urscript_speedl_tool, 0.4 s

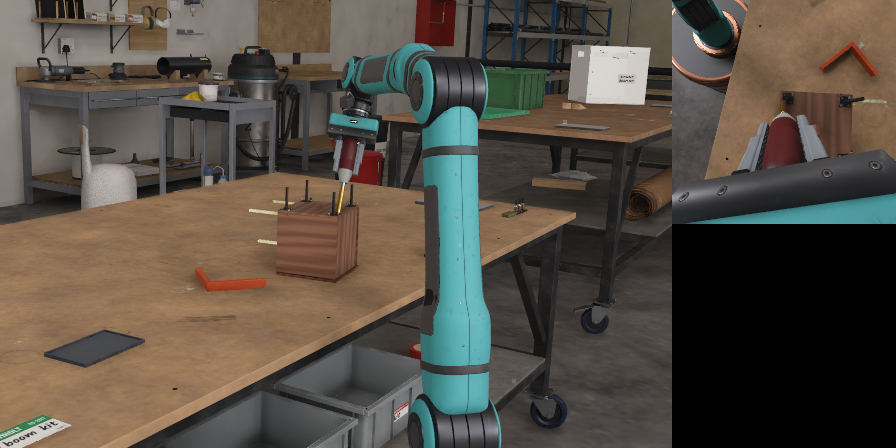R 33 303 2001, -15 92 -38, -99 -11 11, 35. Base. Camera 555, 1 21 98, 100 -3 0

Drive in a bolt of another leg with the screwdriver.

speedl(in_tool([0.003, -0.001, -0.009, 0.00, 0.00, 0.00]), a=5)
rq_move(255)
set_base([0.000, 0.000, 0.000])
